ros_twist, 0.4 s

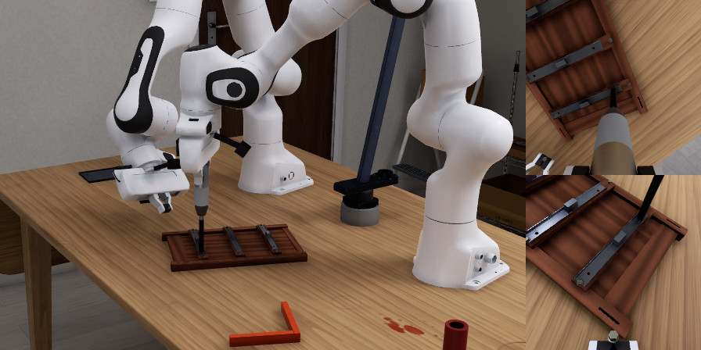R 476 -170 73, -7 72 -69, 95 25 16, 2. L 478 13 206, 0 1 -100, 71 71 0, 32. Camera 1359 1529 774, -54 -78 -31, -83 56 2

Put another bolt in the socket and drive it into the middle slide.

right_twist: {linear: {x: 0.021, y: 0.122, z: -0.054}, angular: {x: 0.11, y: 0.38, z: -0.33}}
right_gripper: {position: 0.000}
left_twist: {linear: {x: 0.000, y: 0.000, z: 0.000}, angular: {x: 0.00, y: 0.00, z: 0.00}}
left_gripper: {position: 0.000}
